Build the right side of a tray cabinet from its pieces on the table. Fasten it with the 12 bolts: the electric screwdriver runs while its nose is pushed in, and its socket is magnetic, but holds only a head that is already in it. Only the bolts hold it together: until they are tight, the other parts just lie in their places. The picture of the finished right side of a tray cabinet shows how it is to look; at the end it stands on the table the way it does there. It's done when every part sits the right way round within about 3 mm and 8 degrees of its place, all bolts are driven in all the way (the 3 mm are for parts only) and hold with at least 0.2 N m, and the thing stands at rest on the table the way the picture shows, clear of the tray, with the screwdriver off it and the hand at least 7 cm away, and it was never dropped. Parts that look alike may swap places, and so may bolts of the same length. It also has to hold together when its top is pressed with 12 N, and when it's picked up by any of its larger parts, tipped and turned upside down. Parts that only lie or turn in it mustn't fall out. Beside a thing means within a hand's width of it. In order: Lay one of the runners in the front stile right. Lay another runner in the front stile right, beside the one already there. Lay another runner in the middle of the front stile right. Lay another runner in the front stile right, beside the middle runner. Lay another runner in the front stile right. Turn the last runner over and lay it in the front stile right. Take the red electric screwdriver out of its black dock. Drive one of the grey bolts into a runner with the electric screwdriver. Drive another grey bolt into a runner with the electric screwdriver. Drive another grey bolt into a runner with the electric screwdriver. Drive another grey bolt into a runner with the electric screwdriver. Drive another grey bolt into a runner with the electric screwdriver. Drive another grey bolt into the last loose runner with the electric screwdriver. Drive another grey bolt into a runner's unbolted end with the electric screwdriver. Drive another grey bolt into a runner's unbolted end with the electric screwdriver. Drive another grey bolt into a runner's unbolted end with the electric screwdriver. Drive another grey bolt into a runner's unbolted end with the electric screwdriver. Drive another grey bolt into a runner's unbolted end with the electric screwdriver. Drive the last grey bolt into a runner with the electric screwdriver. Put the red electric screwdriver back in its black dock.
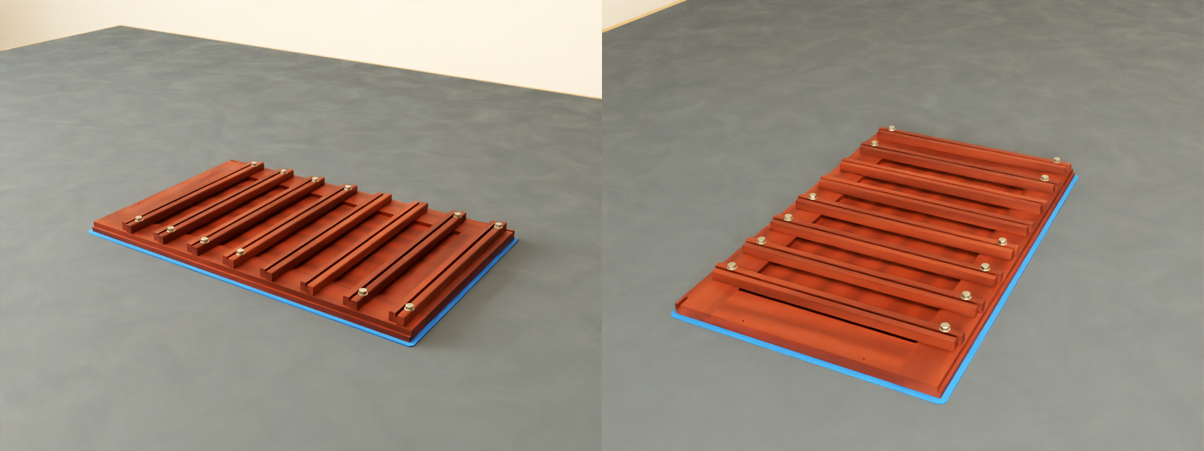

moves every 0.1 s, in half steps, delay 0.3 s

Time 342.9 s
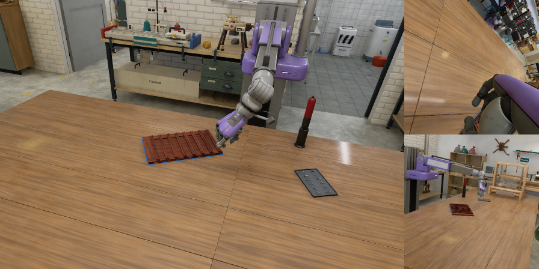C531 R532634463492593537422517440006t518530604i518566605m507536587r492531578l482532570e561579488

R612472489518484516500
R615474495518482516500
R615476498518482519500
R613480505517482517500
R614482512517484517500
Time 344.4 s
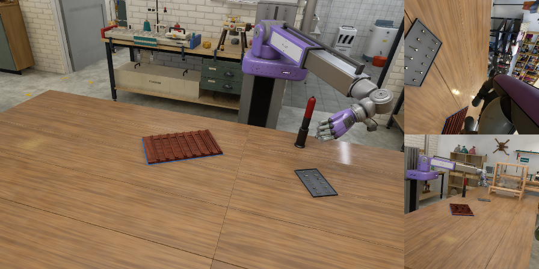C531 R613621468433553552447515417006t518530604i518566605m507536587r492531578l482532570e653584491

R578516569511484520500
R578524572511484520500
R574526573510486521500
R568528573510486521500
R559528576510486521500
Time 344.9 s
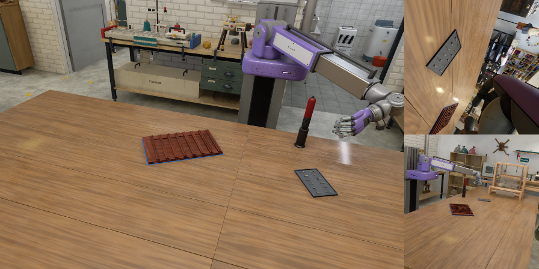C531 R634623484418535546456514411006t518530604i518566605m507536587r492531578l482532570e674594509

R552528577508488520500
R538522563505490514500
R525512540503494509500
R510504519503498503500
hold
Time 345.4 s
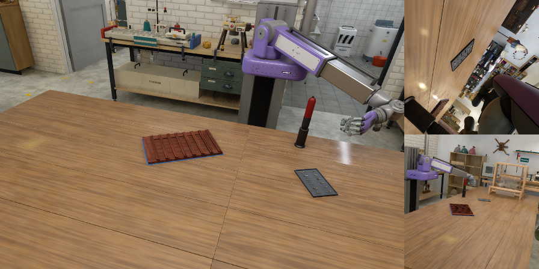C531 R649630502408516537465514407006t518530604i518566605m507536587r492531578l482532570e688608529

hold
hold
hold
hold
Rt500499501i500501502
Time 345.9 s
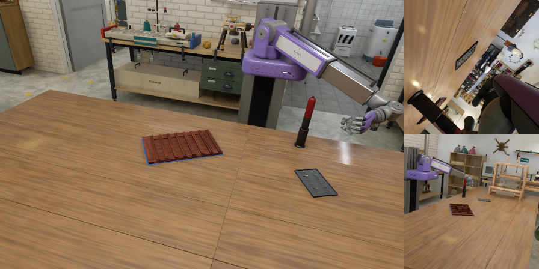C531 R651631505407513535467514407006t518530604i518566605m507536587r492531578l482532570e690609531

Rt500494507i499509510m499506511r499501505l500500502
Rt501481516i499523515m498522527r498510524l499504513
Rt501470516i501530512m497552535r496539542l494523530
Rt498469511i503526505m498560525r495563536l489552531
Rt498478503m500547510r496559519l490559517
Rt499487500i503508498m500525500r501537502l495544502
Rt500494500i502504499r502516498l499522494
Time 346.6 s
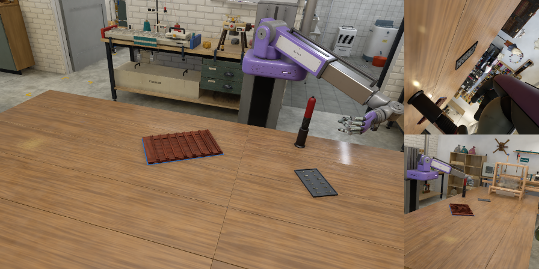C531 R651631505407513535467514407043t519513618i517586620m504556613r490541602l480537584e690609531

Rr501509498l501509496
Rt498499500m500501500l501506497
hold
hold
hold
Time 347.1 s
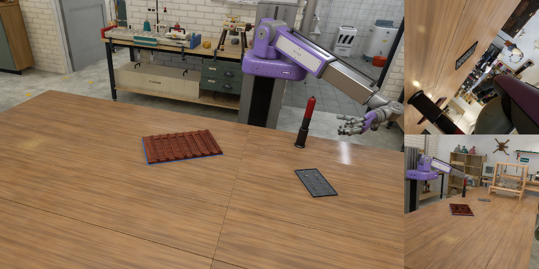C531 R651631505407513535467514407093t517490622i521603619m504605623r488603621l471598601e690609531

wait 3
R490498501
R479498501
R455498499500500497500
R439496497500500494500
R439496497500500494500
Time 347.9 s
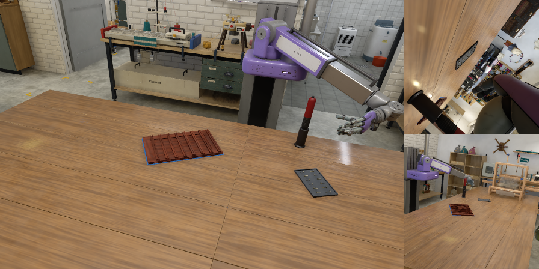C531 R650631505407513535467514407093t516490622i521604619m504605623r487606620l472601599e688609531

R455496499
R477498500500500497500
R492498500
hold
R499498501
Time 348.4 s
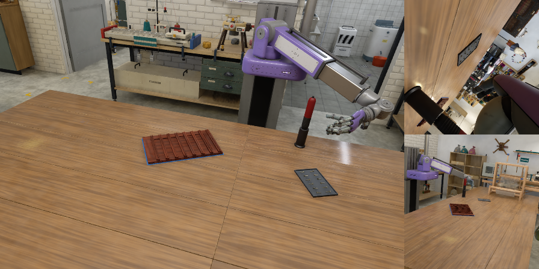C531 R638630505408516536467516407093t515490622i521604619m504605623r487606620l472601599e677606531

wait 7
R494500503
R487500504
R476502509
R460504516
R449506522
R443508524500498500500
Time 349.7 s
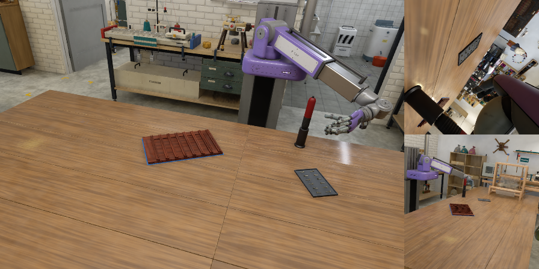C531 R637631505408517535467516407093t515490622i521604619m504605623r487606620l472601599e677606532

R444510523
R446508522
R449506519
R447506520
R449508519
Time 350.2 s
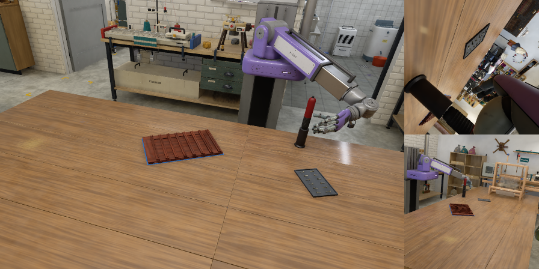C531 R626633510408517535468516407093t515490622i521604619m504605623r487606620l472601599e666608537

R449508519
R452508516
R459506512
R466504511
R476502509
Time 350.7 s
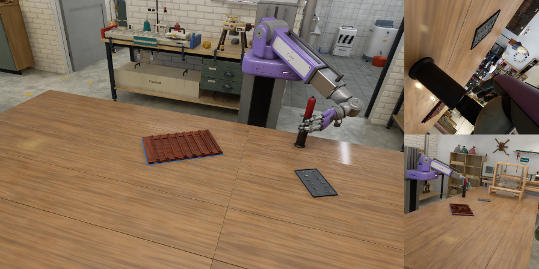C531 R613635514408517535468516407093t515490622i521604619m504605623r487606620l472601599e655609542

R484502510
R487500507
R489500505
R490500504
hold
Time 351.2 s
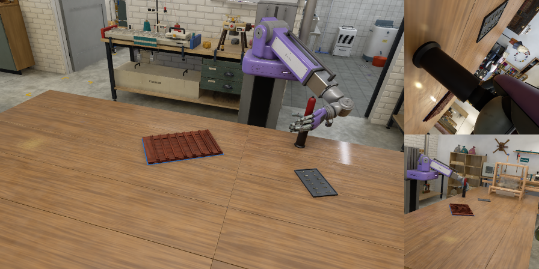C531 R606636517408517535468516407093t516490622i521604619m504605623r487606620l472601599e648610545

R497500503
hold
hold
hold
hold
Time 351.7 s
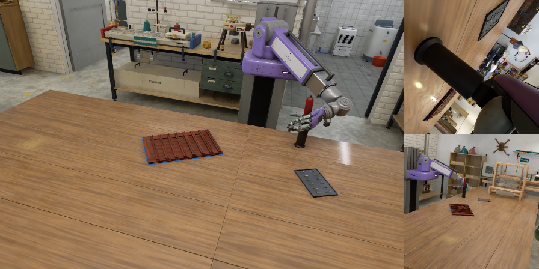C531 R604636517408517535468516407093t515490622i521604619m504605623r487606620l472601599e647610546

Ri500499500r500502499
Rt503509502i500486503m500493501r500501499
Rt510530502i500459498m501472499r500479503l500494503
Rt515551495i499435473m501441481r502442493l502466507
Rt513562483i498445457m501434457r504426465l506439492
Rt508543483i498470462m500454457r504443449l508437469
Rt505523488i499492476m500480468r502473456l503458463
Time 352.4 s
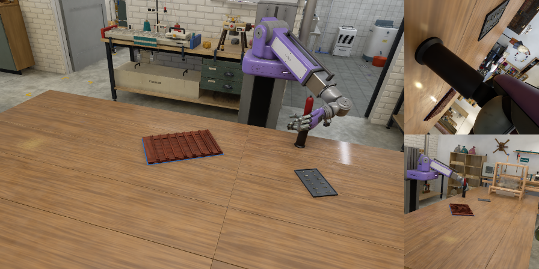C531 R604636518408517535468516407039t524516624i521563618m505576622r488584623l472592603e647610546

Rt504518488i499496489r501494478l503484474
Rt499517488i499496491m500498493l502498490
Rt497516488r501499497l502500493
Rt497512490i500497494r501500496l502500493
R497496500t498509493l503500493
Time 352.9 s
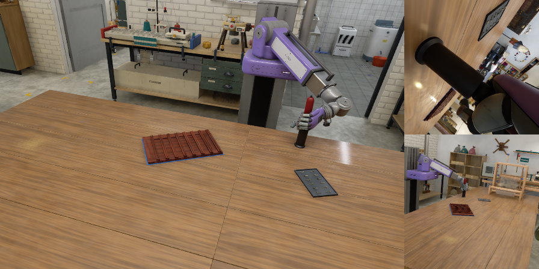C531 R604636518408517535468516407000t537556608i519536583m505530577r491526572l479529571e647610546

R499492499t499508494i500498496r500500496l502500493
R497488497t499508495i500498496r500500496l503500492
R497480497r499500496l502500492
R497470500499502499500l503500491
R497460500t498505497r499499496l502500491
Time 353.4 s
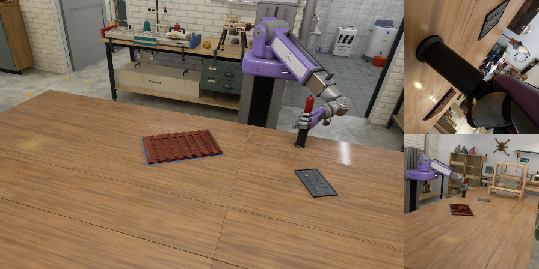C531 R604636518407516534468516407000t535566600i519535579m505529574r492526570l481529569e646609547

R497448503l503500491
R496440501t498504498l503500490
R497434500t498504499
R497434500t498503499r499500496l503500489
R496436501
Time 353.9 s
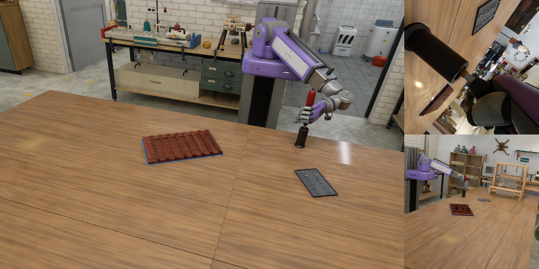C531 R604627518408517535468516407000t535567599i519535579m505529574r492526569l481529568e646603547

R497442503t498503498l503500488
R499456501
R499470501l503500488
R497484500t498503499l503500487
Rt498502499
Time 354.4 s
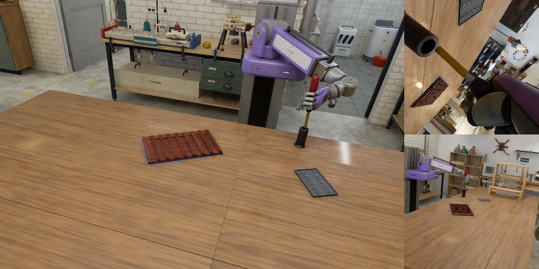C531 R603611518408517535468516407000t534567601i519535579m505529574r492526568l481529567e645589548

hold
Rl503500486
hold
hold
hold
Rl503501486
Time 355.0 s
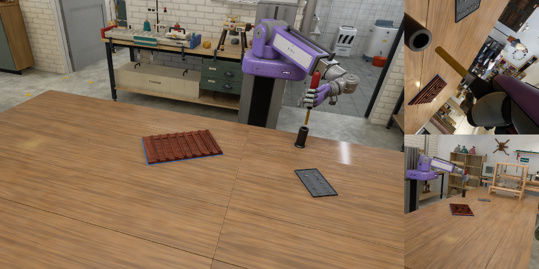C531 R603610518408516535468516407000t534566602i519535579m505529574r492526568l481528567e645588547

Rl503501485
Rt499502499
Rr499500497
Rl503501484
hold
Rr500500498
Rt498502498
hold
hold
hold
Rt498502499
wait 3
Rt498502500
hold
hold
Rr499501499
hold
hold
Rt499502498
hold
Rl502501485
hold
R500496497r500500498
R503496486500496497500
R506494469501492496500t498502499
R517492445504486493500
R527490424507482490500l501500485
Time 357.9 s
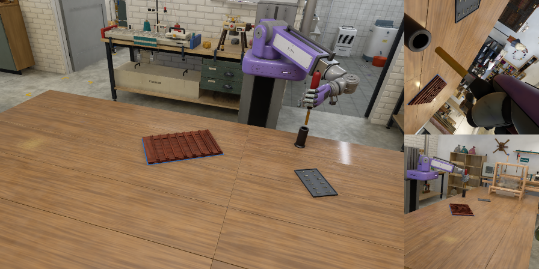C531 R604610517408517534468516407000t534565601i519535578m505529574r492526568l481528567e645587547

R534490414509478489500
R534490412510478490500
R534494409510476490500
R533502404512476489500t499503499l502501485
R533508407510476490500
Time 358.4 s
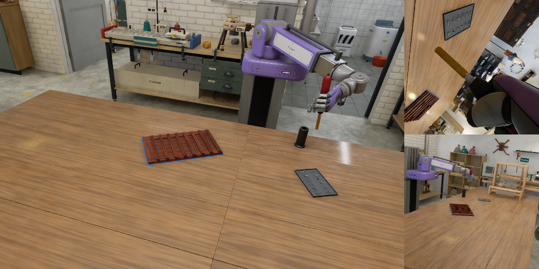C531 R610608498405521522483524404000t534565602i519535578m505529574r492526568l480528567e649583535

R531514411510476490500
R531520417510476490500
R531526420511476492500
R533530421511476492500
R534534423511478492500
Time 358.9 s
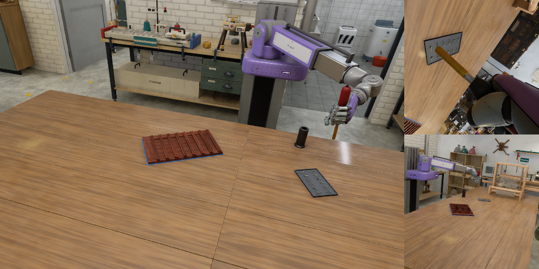C531 R618611475404526506503534406000t535565602i519535578m505529574r492526568l481528567e653582519

R530536424511478492500r500499498
R525536431510480493500
R516526448509484494500t498502498
R508516468504488496500
Rl502500484
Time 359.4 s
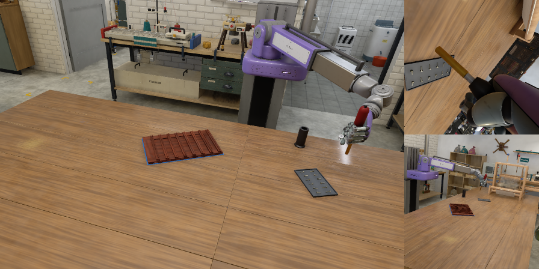C531 R626620457405530493519543412000t535565602i519535578m505529574r492526568l480528567e656585507

R500500497500496497500
R500496503r499500498
Rl502501485
Rt498502499
Rr500501498
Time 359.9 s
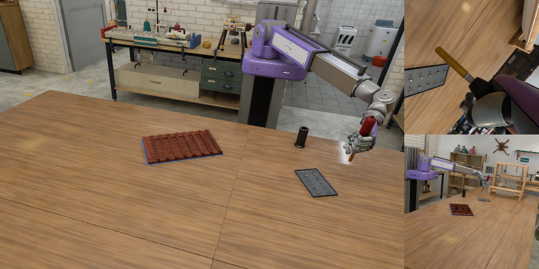C531 R627623450406531488526546415000t534565601i519535578m505529574r492525568l481527566e656588501

Rt498502500
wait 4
Rt498503498
hold
hold
hold
Rl502501486
hold
hold
hold
Rt499503498
hold
hold
hold
Rl501501486
Rt498503498
hold
Rl502501486
hold
hold
hold
Rr500500497
hold
hold
R489494503497502500500t498502499
R474492505494506503500
R452488510489510505500
R433484517484516507500
R416490525479520510500
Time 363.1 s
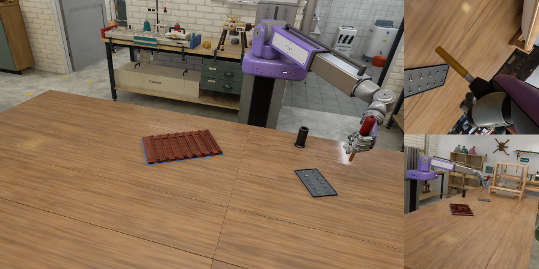C531 R626623450406531488525545414000t534566602i519535578m505529574r492526568l481528567e655588501

R410498531479522512500
R412510535480520514500
R410520539481520515500
R421530540483518514500
R437536536487516512500
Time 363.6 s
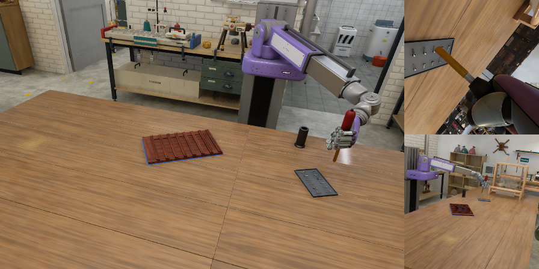C531 R608621456402522499509533406000t534565602i519535578m505529574r492526568l481528567e643594505

R461536523491512508500
R479534512496508504500r499500498
R493526504
R497518503
R500508503499500499500
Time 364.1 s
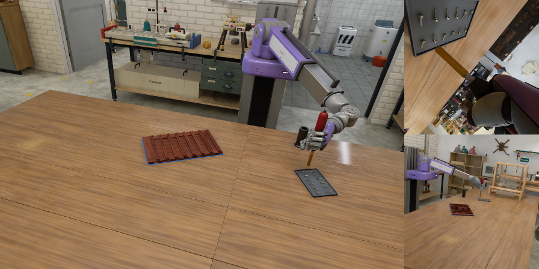C531 R593629464401512509493522403000t534565602i519535578m505529574r492526568l481528567e636607508

hold
hold
Rr500500498
hold
hold
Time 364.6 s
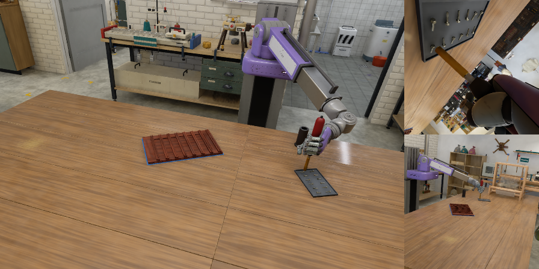C531 R592633464401511510492521403000t534565602i519535578m505529574r491526568l480528567e636610508

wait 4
Rt499502500
hold
hold
hold
R503498500t498502498
R511504497
R514510495t498503498l501501487
R510510496t498503498
R504506499
R501502501
Rl502501486
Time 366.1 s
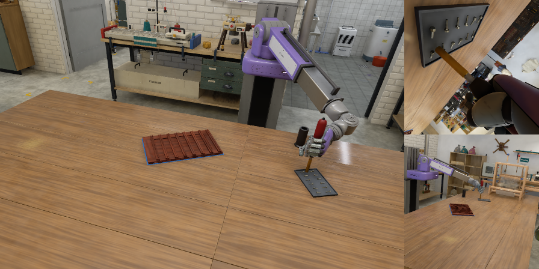C531 R595635463401511510492521403000t534565602i519535578m505529574r492526568l480528567e638611507

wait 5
R499498501
R500500503
hold
hold
R500500503
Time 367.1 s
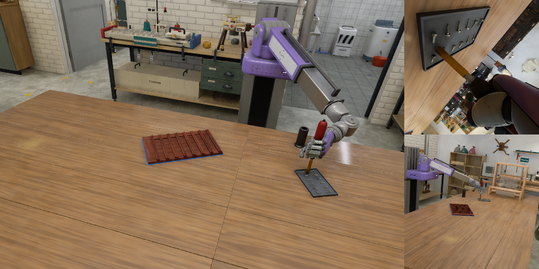C531 R595636463401511510492521403000t534565602i519535578m505529574r492526568l481528567e638612507

hold
R499500504
R497502503
R499502501
R499498501
Rr500501498
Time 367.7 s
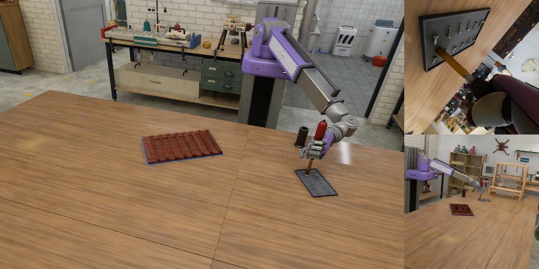C531 R595636463401511510492521402000t534565602i519535578m505529574r492526568l480528567e638613507

hold
hold
hold
Rt499503498r500500497
hold
hold
Rt499502498
hold
hold
Rl501501486
Rt499502499
hold
Rr500499498
Rl502501486
Rt499502500
hold
hold
Rr500500498
hold
hold
hold
hold
hold
Rt499503498r500501498
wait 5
Rt499502498
R500490500
R499484501
R491480506
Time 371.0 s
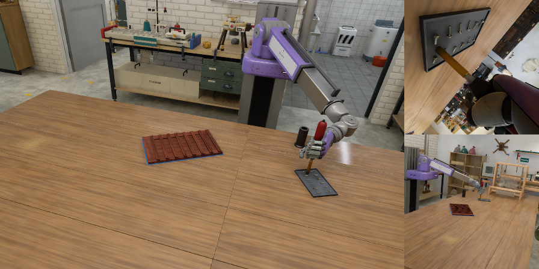C531 R595636463401512510492521402000t535565602i519534578m505529574r492526568l480528567e638612507

R481484512r499500497
R481492512
R487504507
R494508503
R499508501
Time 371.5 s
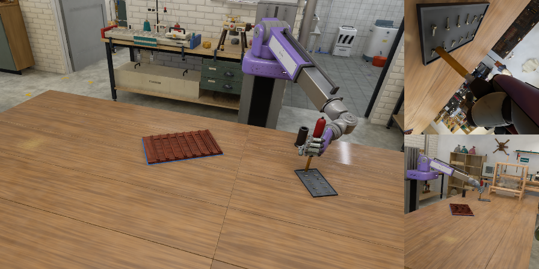C531 R593634464401511510492521403000t535566601i519534578m505529574r492526568l480528567e637610508

R504502501t499502499
R508500503
R513500504500506500500r500500498
R513500507500514500500
R510500507500524500500t499502500
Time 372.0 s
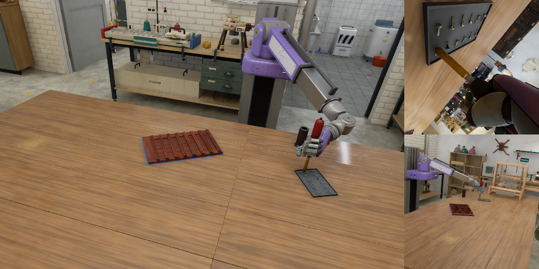C531 R593635465401512510492521402000t535566601i519534578m505529574r491526568l480528567e636612509

R504500510500530500500
R503500511500534500500r501499498
R501500510501534499500
R503500509500536500500t499502498
R503500509501536501500
